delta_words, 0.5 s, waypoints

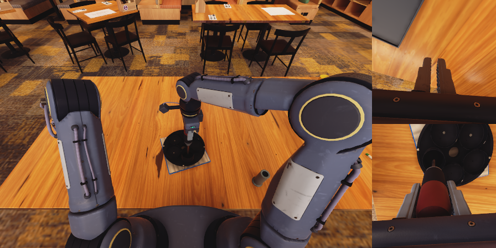R 12 495 363, -1 100 0, -16 0 99, 37. L -418 644 317, 15 94 -30, 92 -3 38, 8. Base. Head 0 50. Camera 728, 0 77 64, 100 0 0

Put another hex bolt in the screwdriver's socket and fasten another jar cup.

R left 1 up 2 tipaway 0 close 36 L left 85 down 18 near 8 tipaway 17 cw 30 tipleft 3 open 1 B500500500
